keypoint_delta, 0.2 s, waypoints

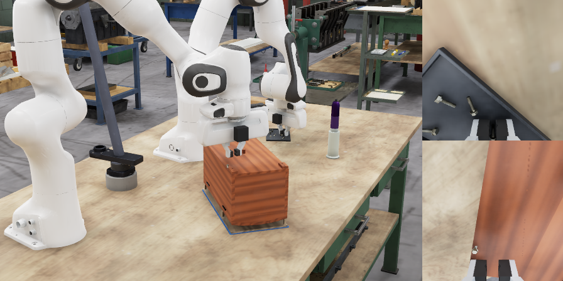R 56 545 1541, 0 100 0, 90 0 44, 11. L 285 741 2327, 0 100 0, 66 0 -75, 6. Camera 757, 0 32 95, 100 1 0

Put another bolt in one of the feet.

R527485526499500500500500498 L500500500503500496497500503
